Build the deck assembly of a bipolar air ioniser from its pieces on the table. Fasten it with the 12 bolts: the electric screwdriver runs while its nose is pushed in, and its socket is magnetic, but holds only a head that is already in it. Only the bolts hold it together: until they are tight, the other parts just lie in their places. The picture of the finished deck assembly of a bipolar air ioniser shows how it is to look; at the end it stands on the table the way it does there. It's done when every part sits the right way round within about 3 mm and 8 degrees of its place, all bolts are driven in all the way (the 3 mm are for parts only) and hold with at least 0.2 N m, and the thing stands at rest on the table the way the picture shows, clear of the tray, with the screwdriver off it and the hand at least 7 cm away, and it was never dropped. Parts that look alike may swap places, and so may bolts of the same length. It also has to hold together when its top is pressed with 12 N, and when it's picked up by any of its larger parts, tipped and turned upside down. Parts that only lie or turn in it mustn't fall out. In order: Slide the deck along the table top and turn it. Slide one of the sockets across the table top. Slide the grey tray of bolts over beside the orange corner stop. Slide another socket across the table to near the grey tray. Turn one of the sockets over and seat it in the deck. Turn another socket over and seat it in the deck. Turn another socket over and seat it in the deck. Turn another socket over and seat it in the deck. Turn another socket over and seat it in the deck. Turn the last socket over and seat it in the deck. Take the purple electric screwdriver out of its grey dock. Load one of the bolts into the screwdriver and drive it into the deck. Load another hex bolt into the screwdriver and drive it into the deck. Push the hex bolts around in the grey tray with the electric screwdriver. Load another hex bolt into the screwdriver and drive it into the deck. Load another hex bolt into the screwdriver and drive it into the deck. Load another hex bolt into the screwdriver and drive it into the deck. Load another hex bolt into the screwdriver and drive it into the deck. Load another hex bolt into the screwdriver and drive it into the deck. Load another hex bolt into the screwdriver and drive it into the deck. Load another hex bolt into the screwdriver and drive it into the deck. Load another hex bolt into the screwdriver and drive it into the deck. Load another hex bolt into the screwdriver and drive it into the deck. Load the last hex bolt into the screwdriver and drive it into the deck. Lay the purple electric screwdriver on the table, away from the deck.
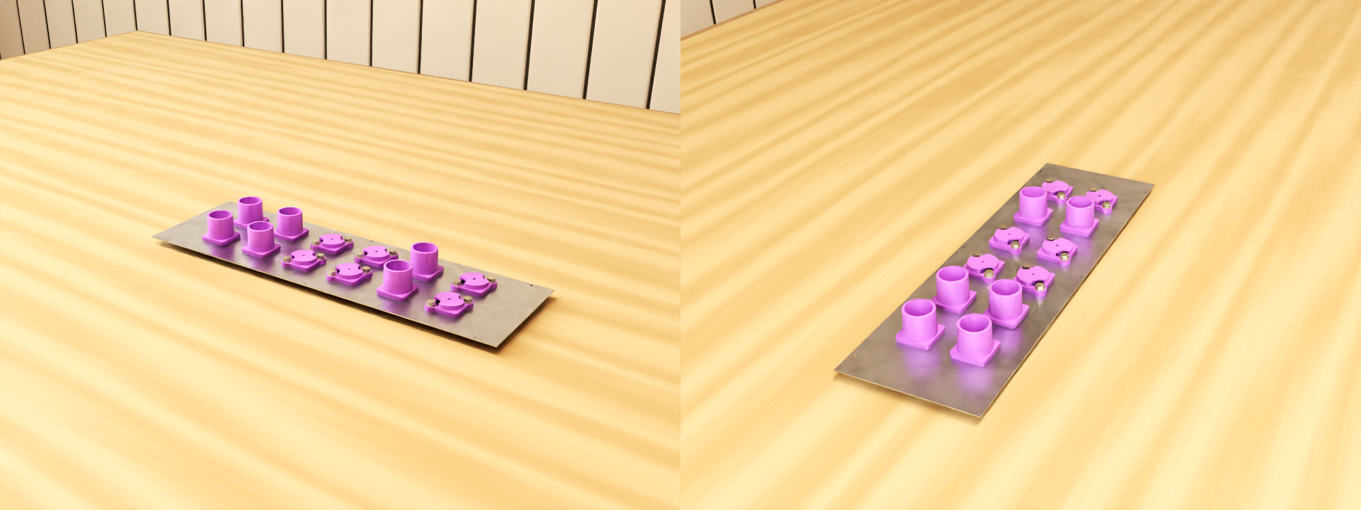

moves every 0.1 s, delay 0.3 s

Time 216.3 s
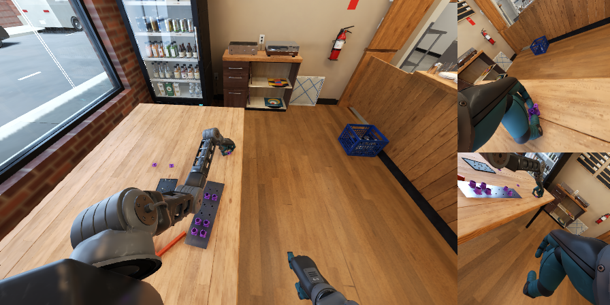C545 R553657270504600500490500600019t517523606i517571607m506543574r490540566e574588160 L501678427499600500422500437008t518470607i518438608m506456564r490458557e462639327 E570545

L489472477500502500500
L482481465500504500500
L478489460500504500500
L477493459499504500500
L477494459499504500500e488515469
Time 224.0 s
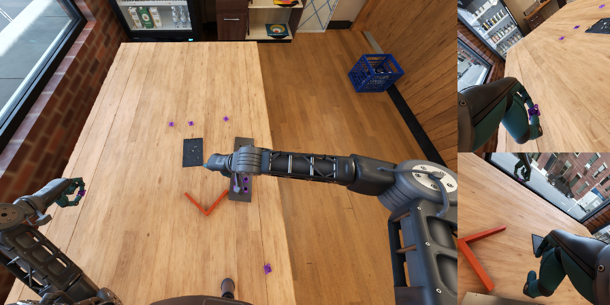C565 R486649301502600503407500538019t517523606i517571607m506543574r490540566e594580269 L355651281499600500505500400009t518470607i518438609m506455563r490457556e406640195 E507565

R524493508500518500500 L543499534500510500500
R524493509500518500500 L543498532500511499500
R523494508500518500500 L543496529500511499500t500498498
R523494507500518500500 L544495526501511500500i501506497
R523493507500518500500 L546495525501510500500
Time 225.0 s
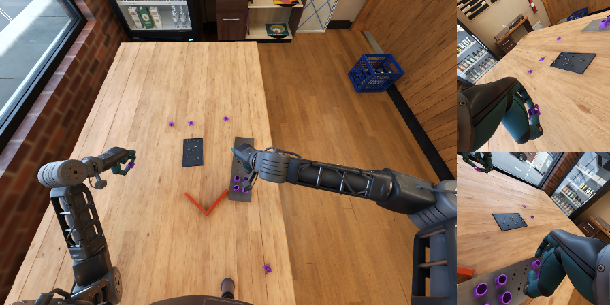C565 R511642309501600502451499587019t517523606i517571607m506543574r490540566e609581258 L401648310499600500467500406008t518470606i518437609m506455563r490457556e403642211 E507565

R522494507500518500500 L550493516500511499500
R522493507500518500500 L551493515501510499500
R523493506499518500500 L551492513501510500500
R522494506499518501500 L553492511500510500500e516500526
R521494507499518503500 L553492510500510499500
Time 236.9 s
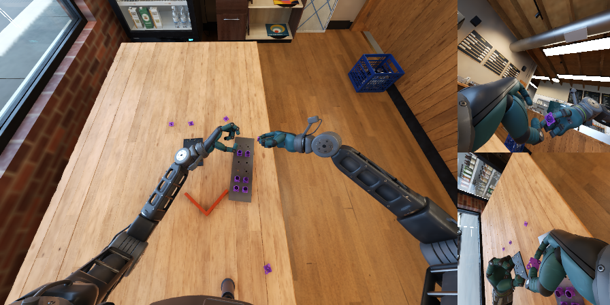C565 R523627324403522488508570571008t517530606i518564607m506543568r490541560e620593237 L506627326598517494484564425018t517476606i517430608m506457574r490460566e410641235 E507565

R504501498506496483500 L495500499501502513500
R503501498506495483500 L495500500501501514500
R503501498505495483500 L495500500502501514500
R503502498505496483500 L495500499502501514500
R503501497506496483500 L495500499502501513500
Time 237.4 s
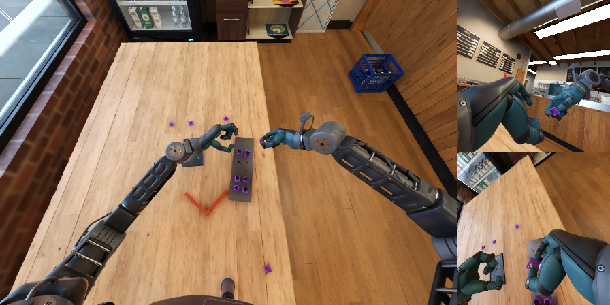C565 R526628322416553485522557579008t517530606i518564607m506543568r490541560e620587241 L503628325590542493466560428018t517476606i517430608m506457574r490460566e393631244 E507565

R502501497506496483500 L495500499502501513500
R502501497505495483500 L496501499502502514500
R502502498505495483500 L496501500502502514500e489479516
R502502498506495484500e495492510 L495501500502501514500
R502503498506494484500i500498500 L495501500502501514500
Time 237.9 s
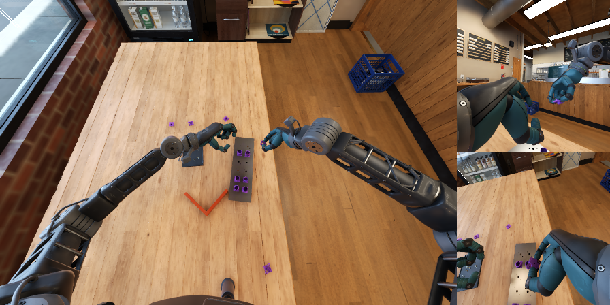C565 R528630321439578486531540586008t517530606i518564607m506543568r490541560e618583246 L500629325577564493450552430018t517476606i517430608m506457574r490460566e383619254 E507565

R502503498506493484500 L495502499501501513500
R502504499506492485500 L495502500501501513500
R501506499506491485500i501497499 L495502500502502514500
R500506500506490486500 L495501501502502514500
R499506501506489487500 L494502501502501514500
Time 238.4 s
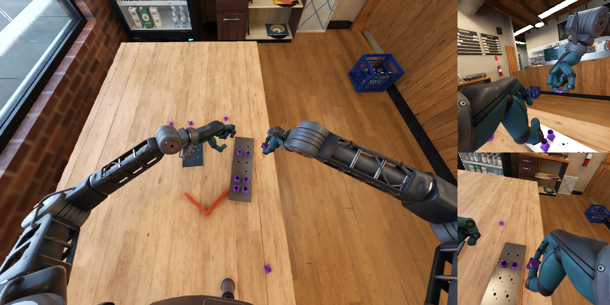C565 R531632320467594491530520593008t517531606i518564608m506543568r490541560e615580251 L496631325558581494437540433018t517476606i517430608m506457574r490460566e380612260 E507565

R498507502505488488500 L494503502502501514500
R498509502505486490500 L493503503502502513500
R498509503504485492500e499497501 L492503504502502513500
R497509505503484495500 L492504504503502514500
R496510507502482497500 L491506507503503514500
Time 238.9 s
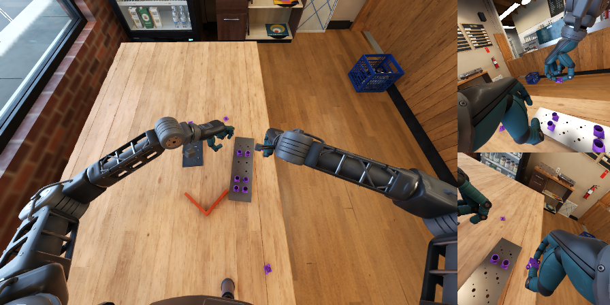C565 R531636321492600497513504599008t517531607i518564608m506543568r490541560e613580254 L492632326535594496427525436018t517476606i517430608m506457574r490460566e382608265 E507565

R495511507501482498500 L489507509502503513500
R495510507501482500500 L485507513503503512500
R494510507500482501500 L481510519503504512500
R495510507500482500500 L479512524503505510500
R495509508500482500500 L479512527502505506500
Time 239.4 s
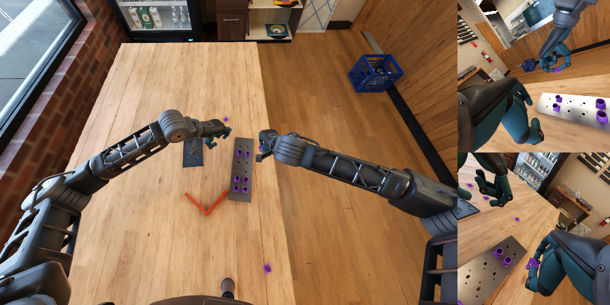C565 R529643324501600500481500598008t517531607i518564608m506543568r490541560e612581254 L486637330511599500420508441018t517476606i517430608m506457574r490460566e384604270 E507565

R495510508500482501500e498496504 L478512528502505503500
R495510507500482501500 L478512529502505501500
R496509508500482500500 L478513529502505501500
R496509508500482500500 L478513529502505501500
R496510507500482500500 L477513529502505501500
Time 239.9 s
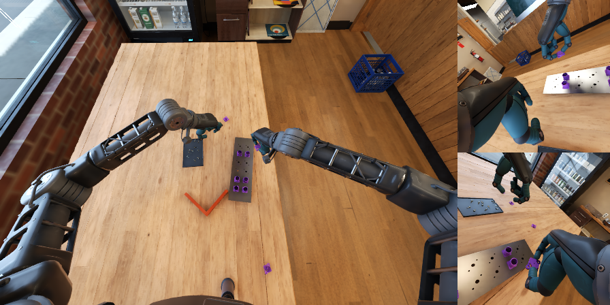C565 R527648328500600500449500586008t517531607i518564608m506543568r490541560e611580255 L474643344498600504414501449018t517476606i517430608m506457574r490460566e385602272 E507565

R496510507500482500500 L477513530502505501500
R495510507500481500500 L478512530502505501500
R495509508500481500500 L479512530502505501500
R495510508500482500500 L479513529503505501500t500501500i500499500
R495510508500482500500 L479514528503505501500
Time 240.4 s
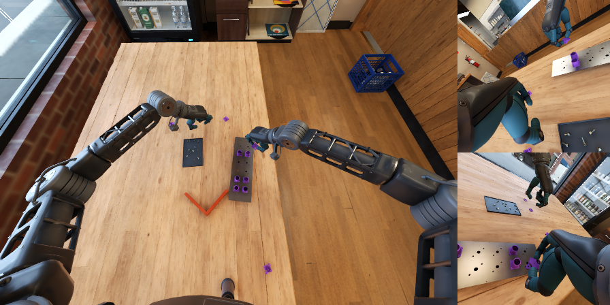C565 R524653332500600500423500564008t517531607i518563608m506543568r490541560e607581259 L461650360497600507410500457018t517476606i517430608m506457574r490460566e389602275 E507565

R495510508500482500500 L478513528502504501500
R494510508501482501500i500498499 L479512528502504501500
R495510508501482500500e480510510 L481510526502504501500
R496509507500482500500 L484509521502504501500
R497506506500486500500 L489506514
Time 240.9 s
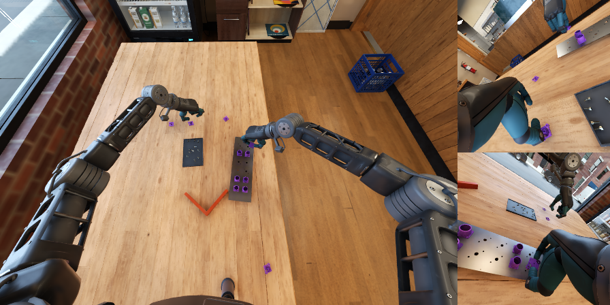C565 R522658337500600499406500534008t517531607i518563608m506543568r490541560e598588264 L450657376497599511406501466019t517477606i517429608m506457574r490460566e400601282 E507565

R498504503500493500500 L495503506501501501500
hold
hold
hold
hold
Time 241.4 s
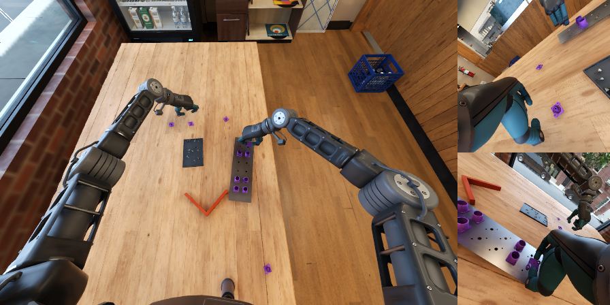C565 R520662339500600499401500511008t517531607i518563607m506543568r490541560e591591267 L444660384497599513404501470019t517477606i517429608m506457574r490460566e408598286 E507565

hold
hold
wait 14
Rt500503498
hold
hold
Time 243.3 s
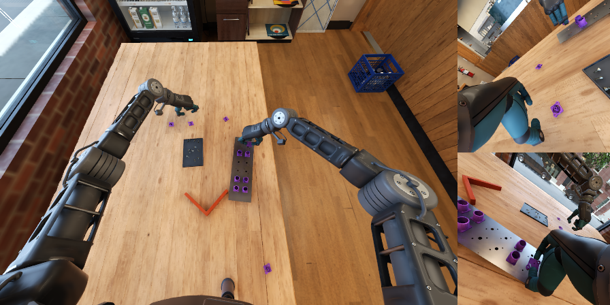C565 R520662339500600500401500512008t517531607i518563607m506543568r490541560e591591267 L444660384496599514405500470019t517477606i517429608m506457574r490460566e408598286 E507565

hold
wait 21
R500503500
R499509500498501499500t501503499
R499512500497502498500
R498512500497502498500
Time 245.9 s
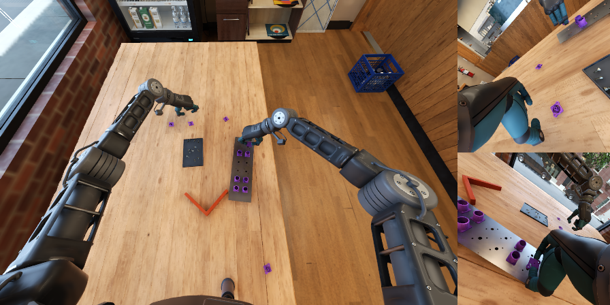C565 R520662339500600500401500512008t517531606i518564607m506543568r490541560e591591267 L444660384496599514405500470019t517477606i517429608m506457574r490460566e408598286 E507565

R499509501498502499500
hold
hold
hold
R500500500
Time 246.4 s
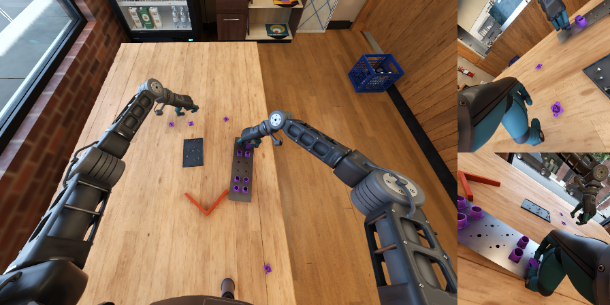C565 R520667339502600495401503515008t518531606i518564607m506543568r490541560e587593268 L444660384496599514405500470019t517477606i517429608m506457574r490460566e408598286 E507565

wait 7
Rt500503499
hold
hold
R499501500501499500500
R499502500501498499500
hold
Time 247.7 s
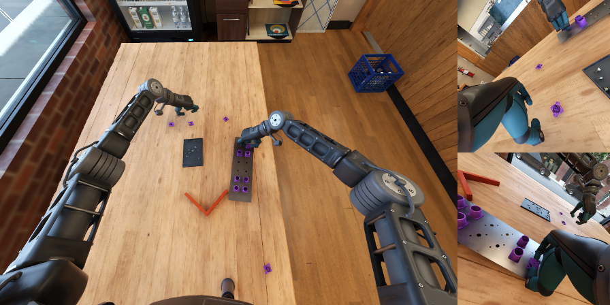C565 R520667339502600495401503515008t518531606i518564607m506543568r490541560e587593268 L444660384496599514405500470019t517477606i517429608m506457574r490460566e408598286 E507565

R500501500
hold
R500501499499500500500
R500501500497500501500
R500500501494500501500
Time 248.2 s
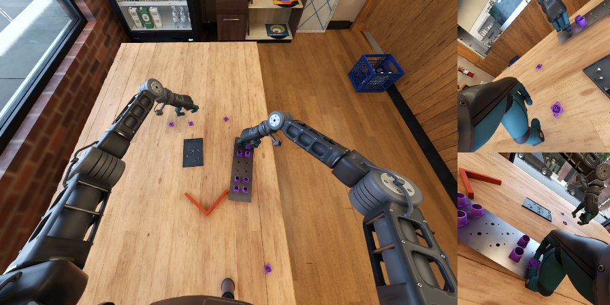C565 R519668339503600496401503513008t518531606i518564607m506543568r490541560e587593269 L444660384496599514405500470019t517477606i517429608m506457574r490460566e408598286 E507565

R500500502493500501500
R499500501494500501500i500497499
R500501500497500500500t500502499
hold
hold
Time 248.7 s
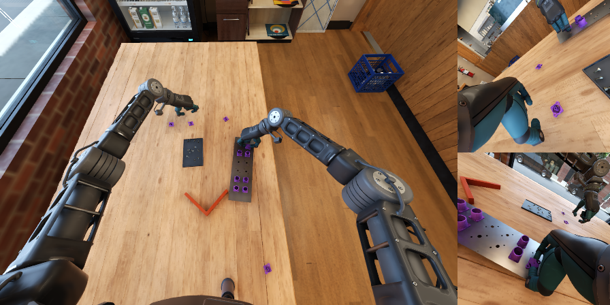C565 R519668339501599487401503513007t518531606i518563607m506543568r490541560e582594270 L444660384496599514405500470019t517477606i517429608m506457574r490460566e408598286 E507565

hold
hold
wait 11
R500500500498499500500
R500500501495499500500
R500500501493499500500t500503499
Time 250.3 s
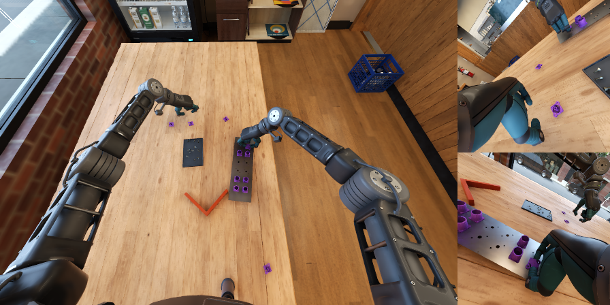C565 R519668339502599486401503513007t518531606i518563607m506543568r490541560e582594270 L444660384496599514405500470019t517477606i517429608m506457574r490460566e408598286 E507565

R500500501492499500500
R500500501492499500500
R500501501492499500500
R499500501494500500500t500501500i500499500
R499500500497500500500t500499500i500499500
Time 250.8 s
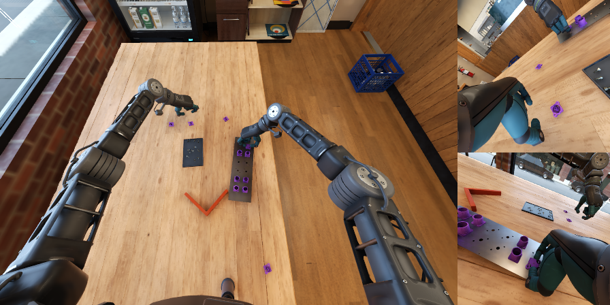C565 R519668339502596473401505510007t517531606i518563607m506543568r490541560e572595273 L444660384496599514405500470019t517477606i517429608m506457574r490460566e408598286 E507565

Rt500496500i500504500m500500501r500500501 L501503496
L504509486
R500496500t500496500i500504500m500500502r500499502 L505515479
R499490500t499496500i499504500m500500504r500499503 L504519480
R500483503t499495500i499504500m500500504r500499504 L503518486
